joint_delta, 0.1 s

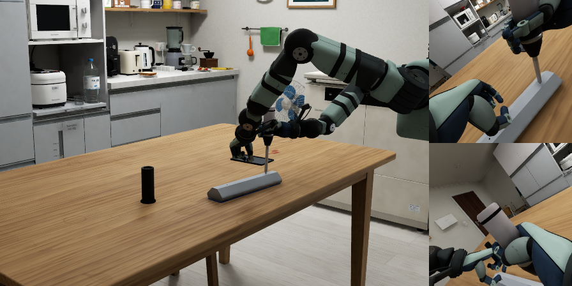R joints 87 6 46 80 -42 20 4, 544 177 963, -8 100 0, 100 8 1, 0, tips 13 40 101, 18 43 103, 4 36 100, -10 39 99. L joints 125 35 7 96 -12 -8 -37, 553 250 865, -9 -30 -95, -96 28 0, 3, tips 14 -28 90, 15 -50 92, 6 -37 62, -8 -34 55. Torso joints 707. Base. Camera -448 1658 1326, 61 -76 -23, -78 -63 1

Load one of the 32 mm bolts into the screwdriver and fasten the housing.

R495498500497500501501500t507523487i498475484m500498499r500497499 L500500500499500500500499t500500500i500500500m500500500r500500500 B500500500
